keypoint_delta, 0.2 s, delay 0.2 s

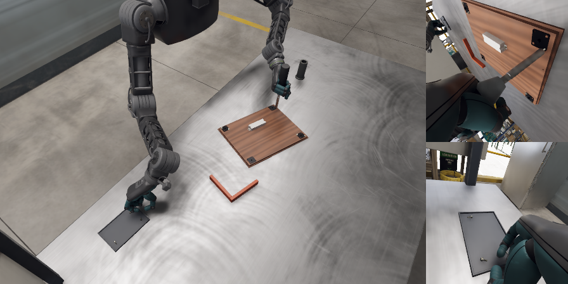R -244 940 482, 4 97 -25, -99 0 -16, 7, tips 17 32 106, 18 63 107, 6 43 74, -10 40 66. L 338 829 963, 74 23 -63, 67 -32 67, 0, tips 37 -65 102, 20 -35 72, 5 -34 71, -9 -30 68. Base. Camera 962, 0 76 65, 100 0 0

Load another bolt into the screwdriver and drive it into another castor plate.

R500500500505500500496500499t500500500i500499500m500500499r500500499 L500501500500502500500502500t498494496i502491484m500490483r499488481
